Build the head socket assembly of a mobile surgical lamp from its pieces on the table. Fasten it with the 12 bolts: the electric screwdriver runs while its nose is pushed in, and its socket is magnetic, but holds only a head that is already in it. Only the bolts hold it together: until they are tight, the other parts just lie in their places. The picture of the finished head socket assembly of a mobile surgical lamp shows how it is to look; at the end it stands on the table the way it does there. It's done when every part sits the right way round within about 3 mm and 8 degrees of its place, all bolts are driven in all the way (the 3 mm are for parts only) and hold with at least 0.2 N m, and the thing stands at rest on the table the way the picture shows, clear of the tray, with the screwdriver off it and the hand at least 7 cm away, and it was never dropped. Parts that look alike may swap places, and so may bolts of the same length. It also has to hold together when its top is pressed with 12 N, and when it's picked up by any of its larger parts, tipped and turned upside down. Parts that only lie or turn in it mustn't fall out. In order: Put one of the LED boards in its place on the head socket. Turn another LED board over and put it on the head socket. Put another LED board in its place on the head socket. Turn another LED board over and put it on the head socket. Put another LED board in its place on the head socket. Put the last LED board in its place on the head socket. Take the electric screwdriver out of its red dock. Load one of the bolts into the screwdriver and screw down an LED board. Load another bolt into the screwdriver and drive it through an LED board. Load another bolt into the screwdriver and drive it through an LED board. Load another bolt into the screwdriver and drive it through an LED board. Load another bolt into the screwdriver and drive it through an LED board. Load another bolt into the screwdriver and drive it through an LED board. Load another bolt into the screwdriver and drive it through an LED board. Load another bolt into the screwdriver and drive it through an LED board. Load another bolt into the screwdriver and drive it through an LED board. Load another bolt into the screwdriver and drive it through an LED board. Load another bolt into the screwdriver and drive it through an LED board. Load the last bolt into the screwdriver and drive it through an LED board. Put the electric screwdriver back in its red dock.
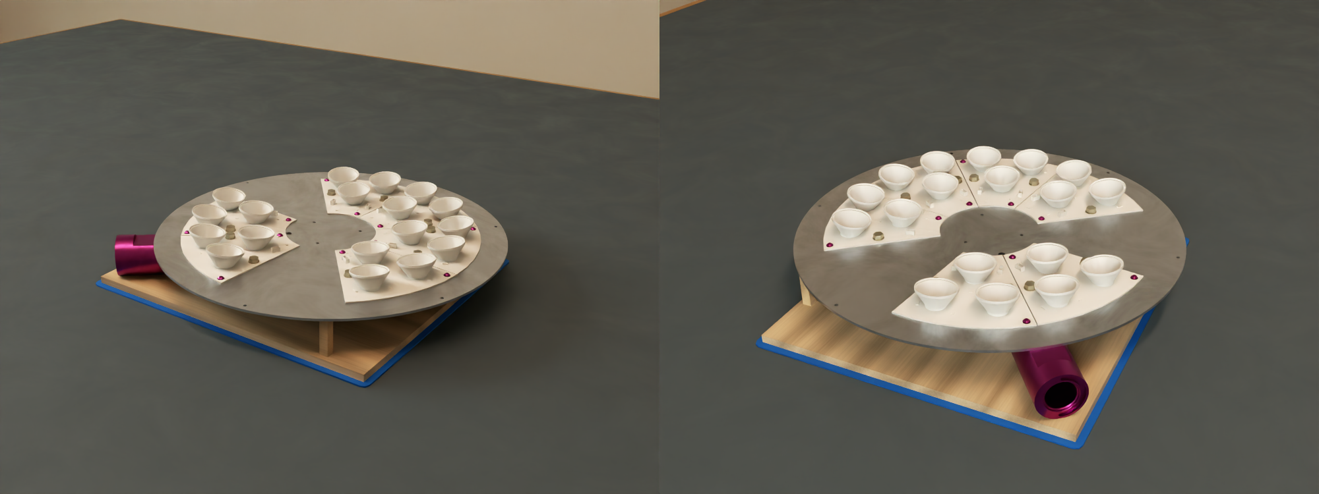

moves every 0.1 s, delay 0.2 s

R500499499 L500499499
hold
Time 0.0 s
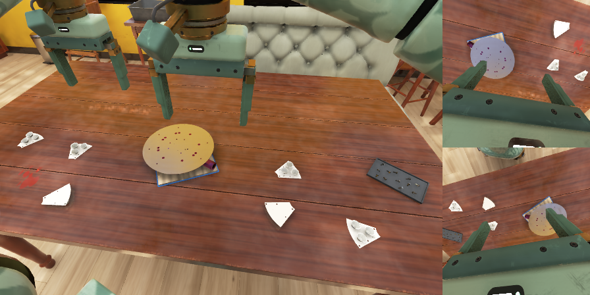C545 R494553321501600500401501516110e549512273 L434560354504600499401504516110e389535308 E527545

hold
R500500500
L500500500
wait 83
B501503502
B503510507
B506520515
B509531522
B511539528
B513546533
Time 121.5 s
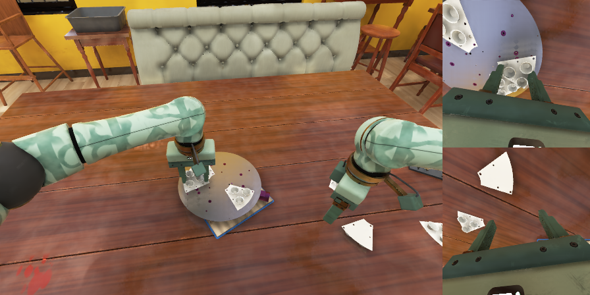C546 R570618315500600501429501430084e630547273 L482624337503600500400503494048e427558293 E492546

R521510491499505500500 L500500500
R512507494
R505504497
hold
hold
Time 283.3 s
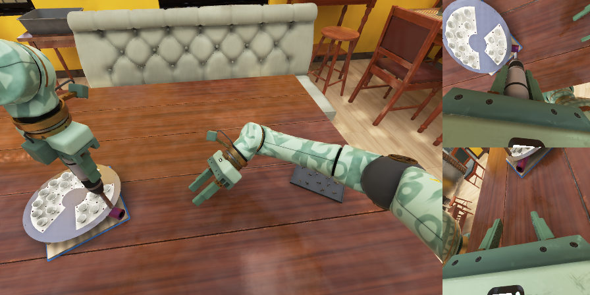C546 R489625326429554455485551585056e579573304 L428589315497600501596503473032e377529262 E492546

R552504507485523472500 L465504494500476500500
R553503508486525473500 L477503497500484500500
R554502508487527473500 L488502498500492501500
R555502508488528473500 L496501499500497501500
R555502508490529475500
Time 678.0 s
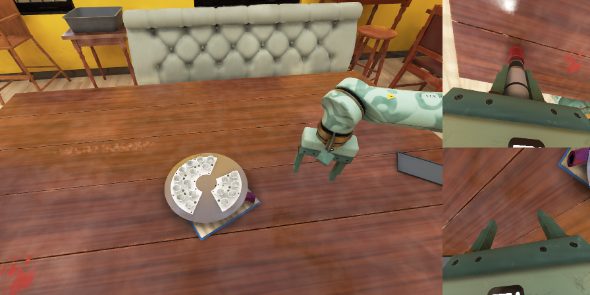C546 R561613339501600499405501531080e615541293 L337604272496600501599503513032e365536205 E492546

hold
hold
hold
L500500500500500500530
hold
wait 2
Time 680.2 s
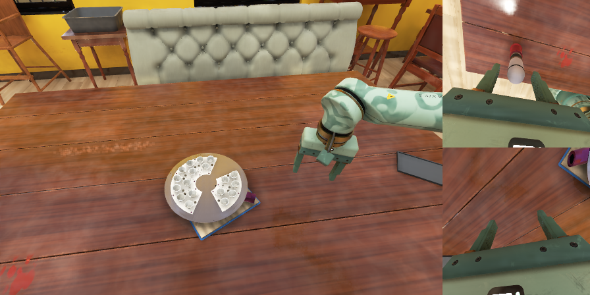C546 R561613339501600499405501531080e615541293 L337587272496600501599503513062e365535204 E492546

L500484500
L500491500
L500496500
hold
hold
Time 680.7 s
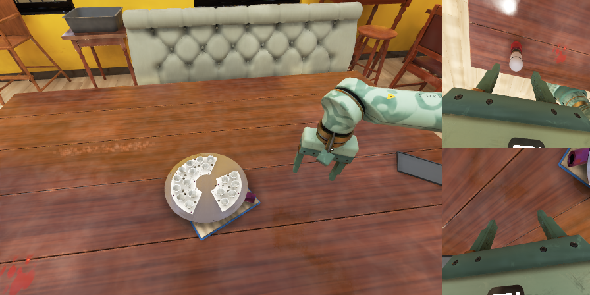C546 R561613339501600499405501531080e615541293 L337579272497600501599503513062e365535205 E492546

hold
hold
hold
hold
hold
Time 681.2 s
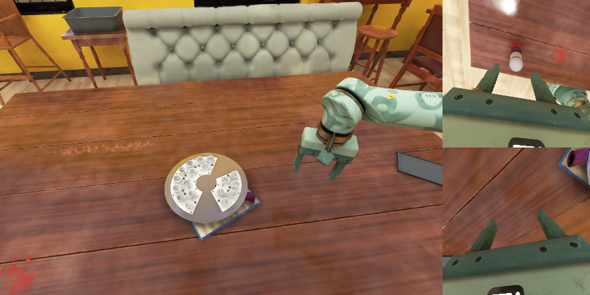C546 R561613339501600499405501531080e615541293 L337579272497600501599503513062e365535205 E492546

hold
hold
hold
hold
hold
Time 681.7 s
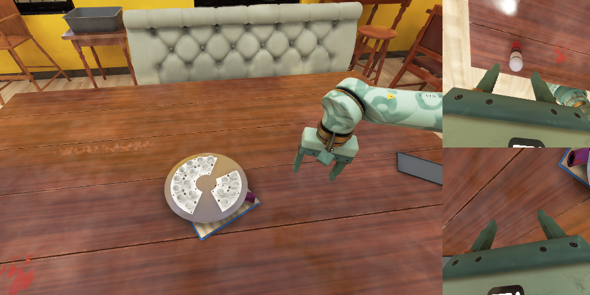C546 R561613339501600499405501531080e615541293 L337579272497600501599503513062e365535205 E492546

done
